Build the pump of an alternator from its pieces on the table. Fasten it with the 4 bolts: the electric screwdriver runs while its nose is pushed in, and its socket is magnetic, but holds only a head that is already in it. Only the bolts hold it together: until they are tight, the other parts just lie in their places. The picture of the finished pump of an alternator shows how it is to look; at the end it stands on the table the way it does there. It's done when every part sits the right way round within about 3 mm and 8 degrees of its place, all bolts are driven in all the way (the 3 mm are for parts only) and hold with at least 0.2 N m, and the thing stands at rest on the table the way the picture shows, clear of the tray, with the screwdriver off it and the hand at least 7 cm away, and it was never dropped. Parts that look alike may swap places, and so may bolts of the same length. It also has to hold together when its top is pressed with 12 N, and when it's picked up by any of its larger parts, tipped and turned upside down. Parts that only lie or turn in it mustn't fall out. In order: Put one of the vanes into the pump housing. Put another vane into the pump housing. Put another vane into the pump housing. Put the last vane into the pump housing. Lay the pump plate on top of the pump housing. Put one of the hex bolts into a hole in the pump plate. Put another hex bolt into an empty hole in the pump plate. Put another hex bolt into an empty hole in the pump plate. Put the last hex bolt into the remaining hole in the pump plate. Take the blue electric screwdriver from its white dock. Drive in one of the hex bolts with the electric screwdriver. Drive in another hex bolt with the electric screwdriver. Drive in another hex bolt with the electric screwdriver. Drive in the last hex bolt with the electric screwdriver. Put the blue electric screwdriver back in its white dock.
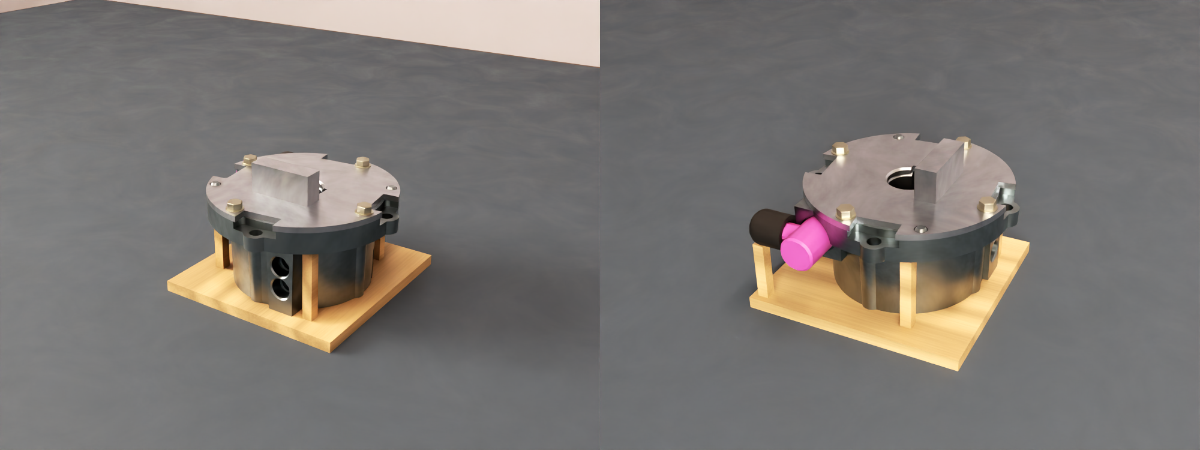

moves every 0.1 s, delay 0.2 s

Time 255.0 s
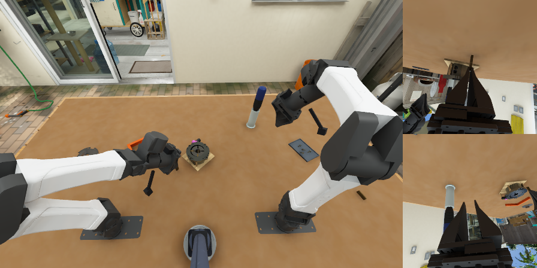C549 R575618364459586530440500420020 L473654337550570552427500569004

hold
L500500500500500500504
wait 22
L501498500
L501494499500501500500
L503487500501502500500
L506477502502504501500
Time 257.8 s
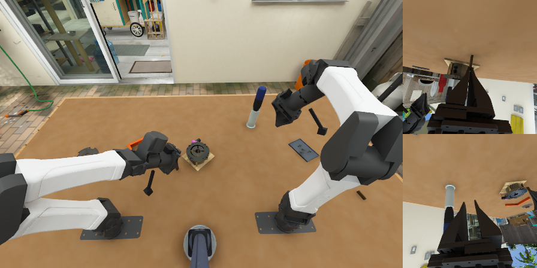C549 R575618364459586530440500420020 L473653338550570552428501569003

L510468505502507503500
L514460508501511506500
L518457511500515510500
L523459513498519514500
L527465515496522516500
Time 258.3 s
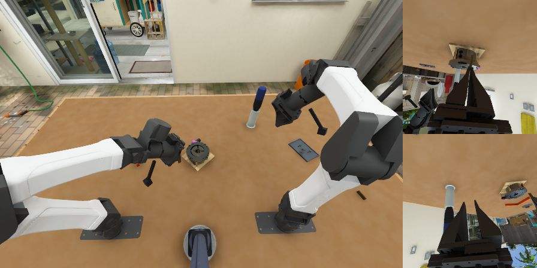C549 R575618364459586530440500420020 L479638341551572547437494577003

L529473516492525518500
L531482516490526520500
L530495515488526520500
L529506513487525519500
L525515511487522516500
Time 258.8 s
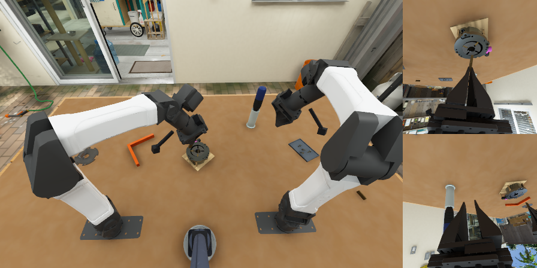C549 R575618364459586530440500420020 L493627349537590522472488595003

L522520508488518513500
L517521504491513509500
L513518501494509506500
L509512498497504503500
L507507497499501500500
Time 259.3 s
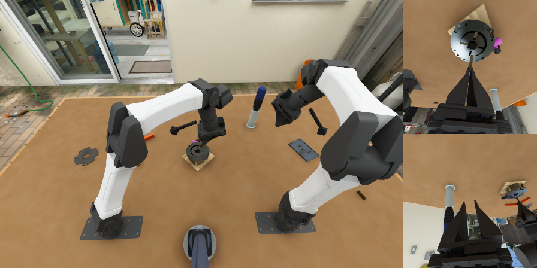C549 R575618364459586530440500420020 L503636352519598501499500600003

L505503497
hold
hold
L502500499
hold
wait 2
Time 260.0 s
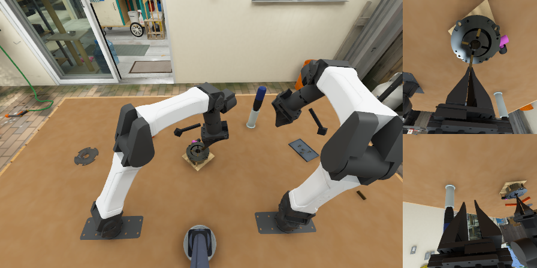C549 R575618364459586530440500420020 L505638351518598499500500600003

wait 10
L501502501
L500504502500500500500
L500506501
L501507501499501500500
L501507501
L501506501
L501504501500501499500
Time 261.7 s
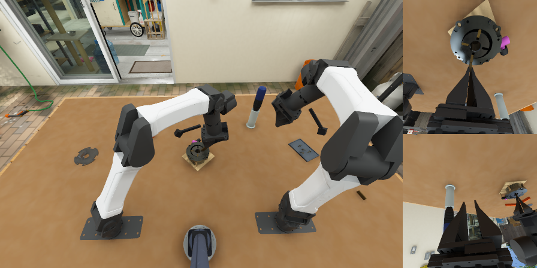C549 R575618364459586530440500420020 L505640351518598499501501600003

hold
hold
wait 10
L500504501
L499505502500500501500
L499504502
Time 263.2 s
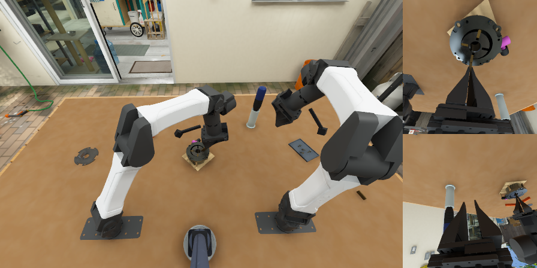C549 R575618364459586530440500420020 L505640352518598499502501600003

L498504503
L499504504
L499504505
L499504506
hold
L501503505
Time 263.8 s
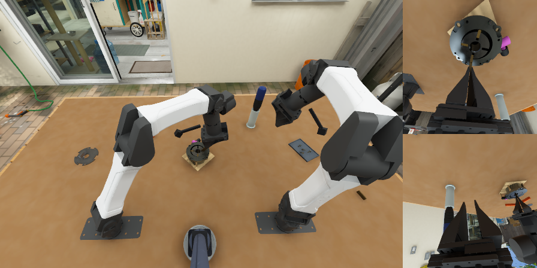C549 R575618364459586530440500420020 L505640352518598498501502600003

L502503504502501500500
L502503503
L501504503
L501504503
L501505502502500501500
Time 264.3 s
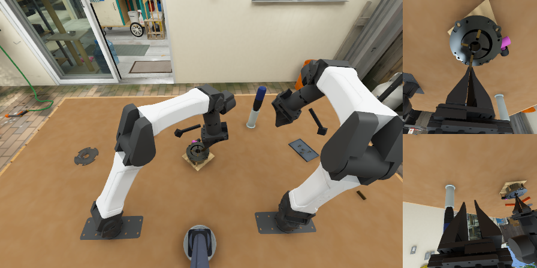C549 R575618364459586530440500420020 L505640352518598497501503600003

hold
hold
hold
hold
hold
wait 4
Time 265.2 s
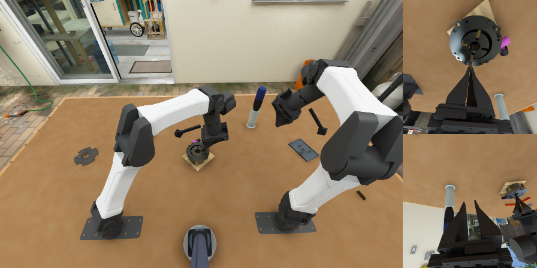C549 R575618364459586530440500420020 L505640352518598499501501600003

hold
hold
L500503502
L500501502
L500500501
hold
hold
L501501501
L501503501
L500504501
L500505501
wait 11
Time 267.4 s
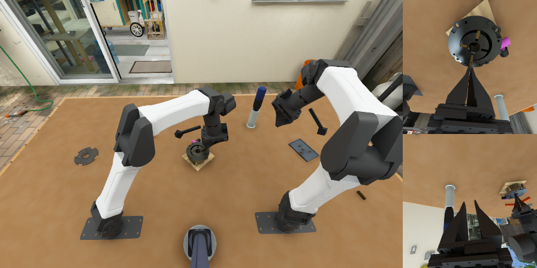C549 R575618364459586530440500420020 L504642352518598499501501600003

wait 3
L500501500
L500502500500500501500
L501501500500500500500
L503498501500499497500
L504498501500499494500
L505497501500500490500
L505498501500500486500
L504499501500500483500
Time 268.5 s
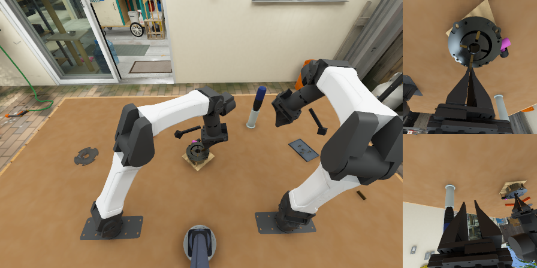C549 R575618364459586530440500420020 L504642352520598499500501600003

L504500501500500482500
L503499502500500481500
L503499502501500481500
L503500502501500480500
L502500503501499481500
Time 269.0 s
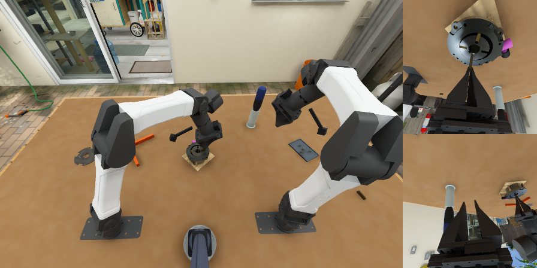C549 R575618364459586530440500420020 L503641352542591498501502600003

L502500503501500481500
L502500503502500483500
L501501503502500484500
L501500503502500487500
L502499502502501491500
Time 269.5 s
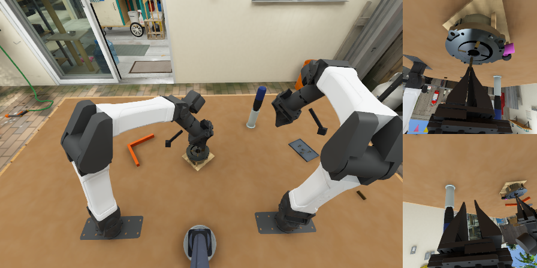C549 R575618364459586530440500420020 L501642352564577498500502600003

L502498502501501494500
hold
hold
hold
hold
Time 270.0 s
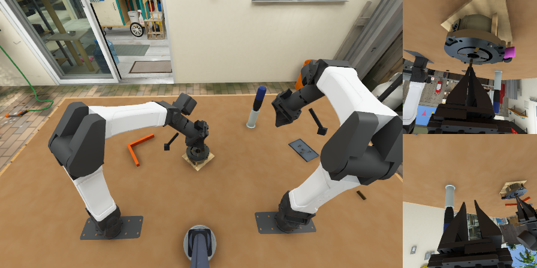C549 R575618364459586530440500420020 L501642352570571498501502600003

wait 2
L503499502
L503500501
L503502501
L502504502
L502505501
L501506501
L501505501
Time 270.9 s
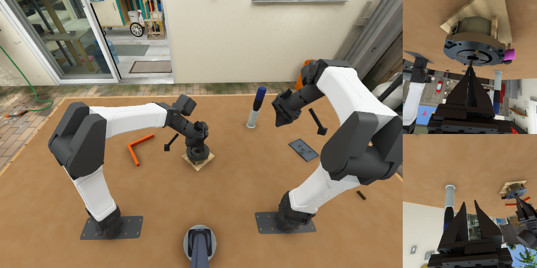C549 R575618364459586530440500420020 L501644352571571498501501600003

L501504501
hold
hold
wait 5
L502501501500500500515
L502501501500500500504
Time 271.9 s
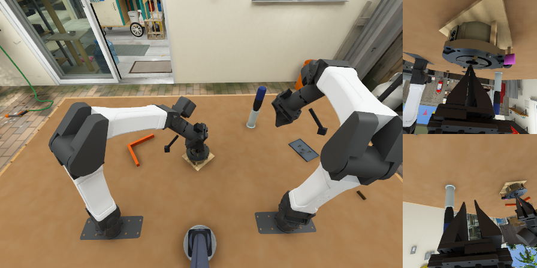C549 R575618364459586530440500420020 L501645352571570498502501600003

L501499502501500499495
L500497501
L500495499500500500507
L501492497
L501489496500500500503
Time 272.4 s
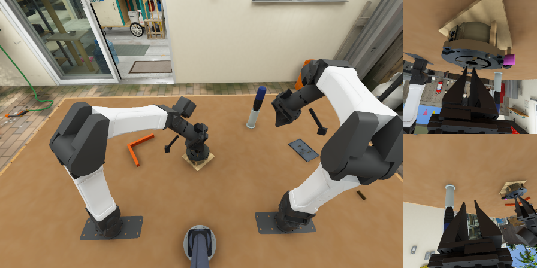C549 R575618364459586530440500420020 L501645352571570498502501600018

L500486495
L499486494500499501500
L499489493
L499493494
L500496496
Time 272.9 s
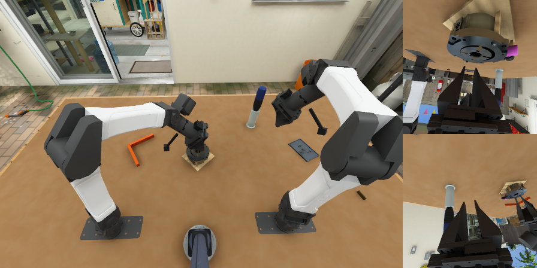C549 R575618364459586530440500420020 L501640351571570499501501600021

L499498498500500501504
hold
hold
L500499500500500500497
hold
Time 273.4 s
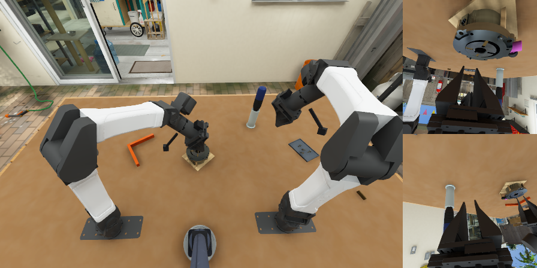C549 R575618364459586530440500420020 L501639349571571499501501600025

hold
hold
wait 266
R501498499 L499498500
R501495499 L499494500
R506493497500500501500 L494489501500499500500
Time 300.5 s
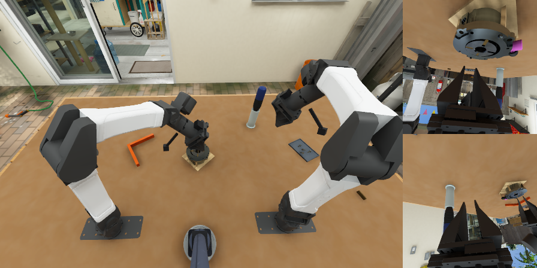C549 R575618364459586530440500420020 L501638349571570499501501600022

R513495495500501502505 L487485502501498501500
R524501491499503503500 L475483502501496502500
R534507488499505503503 L465483501500494503500
R543513486500507503500 L455486500499491504500
R548517485501509504500 L448490498499489505500
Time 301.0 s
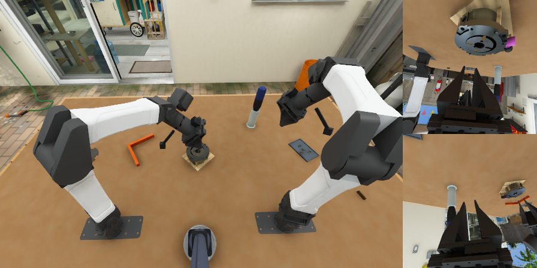C549 R581617362459586531438498422020 L495633350570571502498500600022

R550519483501510504500 L444493498499488506500
R549519481502510504500 L443494498499487505500
R548517478502511504500 L442494498499485505500
R548516475503512504503 L442493497499484505503
R546515472503512504500 L442493499499484505500
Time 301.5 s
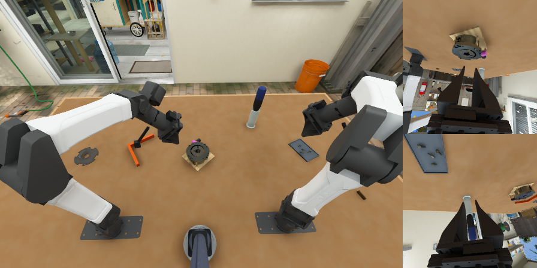C549 R604625353459583538426495433023 L470628351563576515478500598022

R543516469504512504500 L443493502499484504496
R540517466504512504500 L442494504498483504500
R537517463505513504500 L443494504497483504500
R536516461506513503500 L444493505496483504500
R535517458506513503505 L445493505496483504500
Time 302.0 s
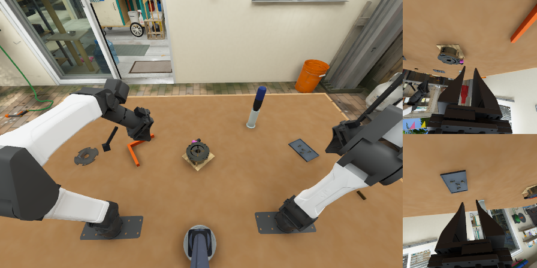C549 R625633339463578550415493448026 L442625353552580530451499587020

R535517458507513502500 L444493502496483504500
R534518458508512501500 L444494498496484503500
R534519461508511499497 L448494495496485503500
R535520463508509498500 L454495494496487502500
R533519470507507497500 L465496494497490502500
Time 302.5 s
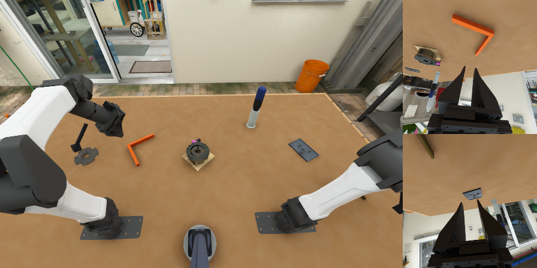C549 R641642319472571565406494466031 L415622354537585538429500570020

R529517476506505497500 L475498494498494501500
R520513485504503498500 L486499496499497501500
R512510492503502498500
R506506497
L499500499
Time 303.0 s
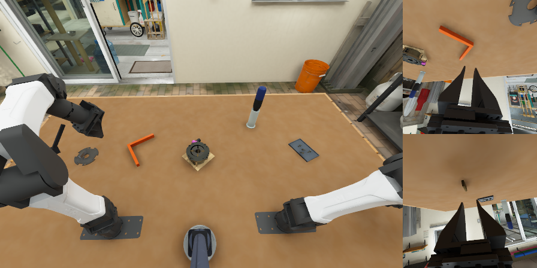C549 R653650307481566572403499475028 L402621352531587540420501560020

hold
hold
L500500499499500500500
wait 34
R501501501500500500497
R501504501
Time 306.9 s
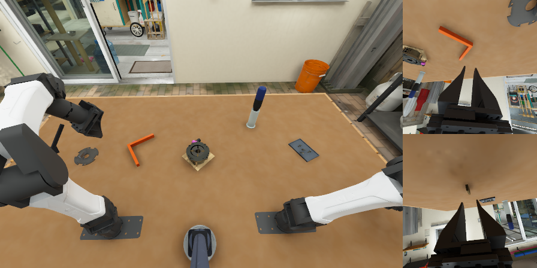C549 R654651307481566573403500475028 L401621352531587539420501561020

R501509500500500499497
R501514499499500499500
R500516499499500500497
R500516498499500500500
R500514499499500500497
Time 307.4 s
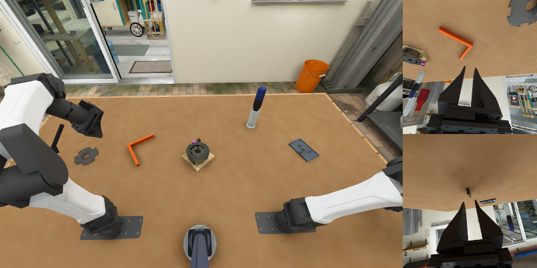C549 R654655307482566573403501475019 L401621352531587539420501561020

R500510499
R501506499499500500497
hold
R500502500500500500497
hold
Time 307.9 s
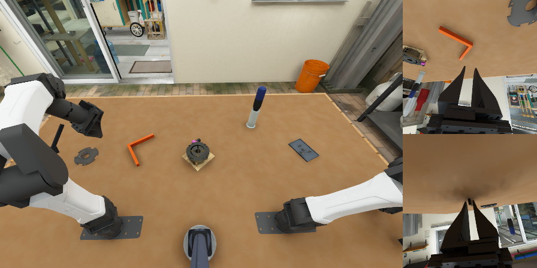C549 R654659307482567572403501475013 L401621352531587539420501561020

R500502500500500500497
hold
R500501500500500500497
hold
hold
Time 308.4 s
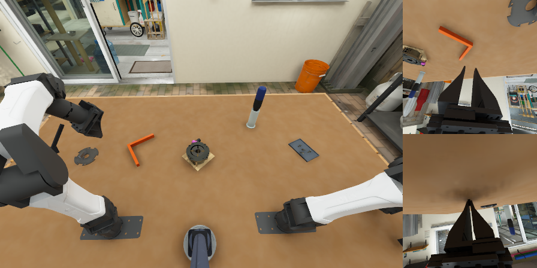C549 R654659307482566572403501475004 L401621352531587539420501561020

hold
hold
R500501500500500500507
hold
hold
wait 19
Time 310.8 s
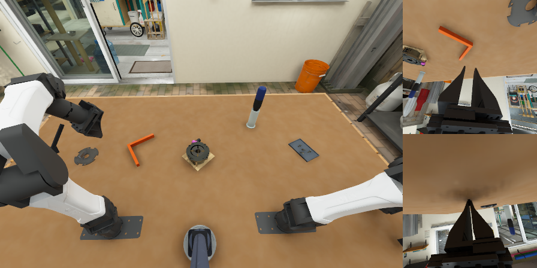C549 R654659307482566573403501475004 L401621352531587539420501561020

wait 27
R499498501
R497494503499500501500
R492489507498500503500
R487485511498500506500
R479484519497501509500
R471484527495501512500
R463486533493500514500
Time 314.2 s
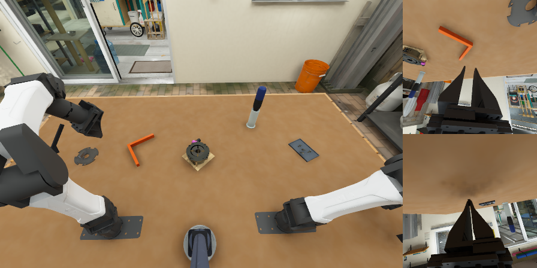C549 R650654311478567571403494476004 L401621352531587539420501561020

R459488537491499516500
R457489540489499516500
R458489542488499516500
R458490542486499515500
R457492542485499515500
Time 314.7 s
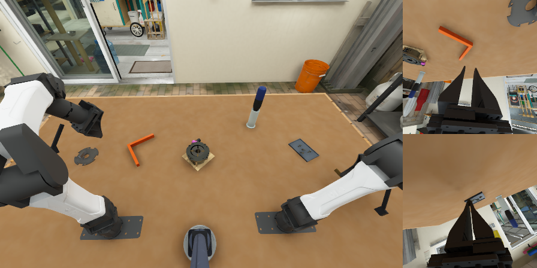C549 R632648329461569561408469477004 L401621352531587539420501561020

R455492539484500514500
R453493536483501514500
R450494533481501513500
R448496529479502512500
R445496526478502511500
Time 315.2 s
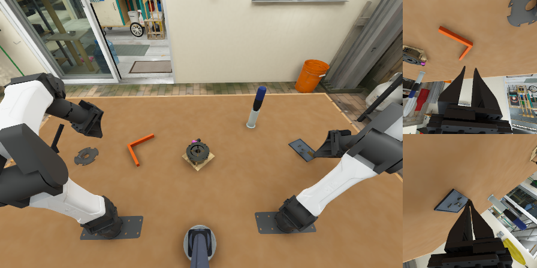C549 R611644348446572543418445488004 L401621352531587539420501561020

R444497523477502510500
R444497518477503508500
R442497512475503507500
R441497507475503505500
R440497503474503503500
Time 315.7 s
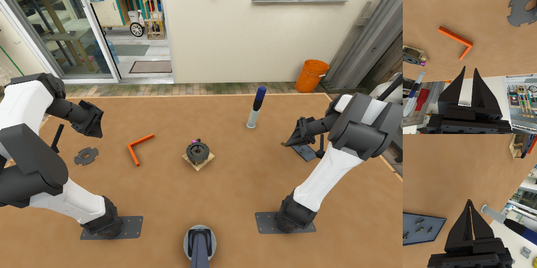C549 R585642358436574520427433513004 L401621352531587539420501561020

R441498498474504501500
R442500493473504499500
R444502488473504497500
R444503485472504495500
R445504481472503493500
